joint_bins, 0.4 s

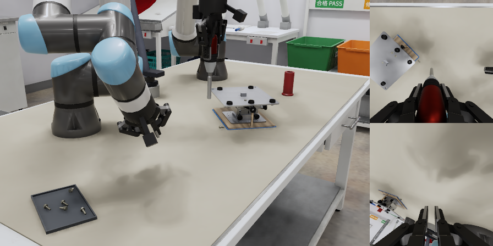R joints -46 7 122 92 72 -11, 411 -486 92, -20 62 -76, -69 -64 -34, 13. L joints 50 36 56 91 90 51, 426 -232 256, -2 2 -100, 1 -100 -2, 38. Camera 962 -1166 433, -52 78 -34, 83 56 0

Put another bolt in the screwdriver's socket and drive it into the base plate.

100 115 138 172 149 72 38 128 128 128 128 128 128 84
